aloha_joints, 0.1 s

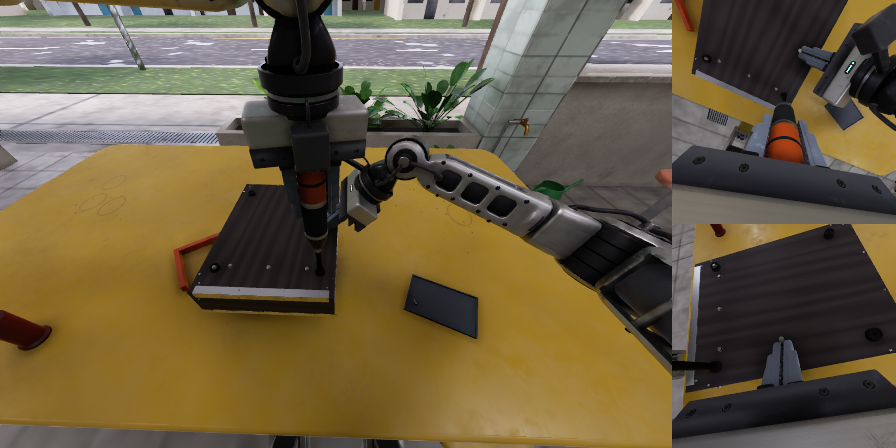R joints 64 29 -66 99 -94 67 -27, 449 23 154, 3 65 -76, 100 -5 0, 2. L joints 122 22 -96 107 -61 87 -86, 346 29 298, 1 0 -100, 19 -98 0, 34. Torso joints 372. Base. Head 0 45. Camera 122 0 487, 71 0 -71, 0 -100 0
[2.124, 0.378, -1.684, 1.876, -1.059, 1.517, -1.495, 0.31, 1.115, 0.513, -1.149, 1.727, -1.641, 1.162, -0.468, 0.02, 0.372, 0.000, 0.000, 0.000, 0.000, 0.787]

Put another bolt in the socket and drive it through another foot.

[2.153, 0.366, -1.658, 1.832, -1.022, 1.558, -1.479, 0.22, 1.115, 0.513, -1.150, 1.727, -1.643, 1.161, -0.467, 0.00, 0.372, 0.000, 0.000, 0.000, 0.003, 0.787]
